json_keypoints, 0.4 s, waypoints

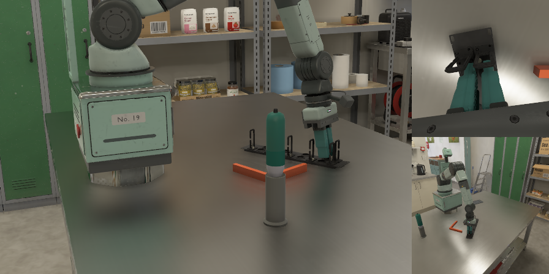R 498 -133 33, 10 -14 -99, -85 -53 -1, 11. Camera -204 -1332 449, 29 92 -26, 95 -31 -3
{"arm": {"points": [486.3, -115.7, 151.3, 510.9, -124.7, 33.2, 484.6, -141.2, 33.0]}}

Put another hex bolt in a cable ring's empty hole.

{"arm": {"points": [468.2, -92.1, 237.6, 493.0, -99.3, 119.3, 466.4, -115.3, 118.8]}}
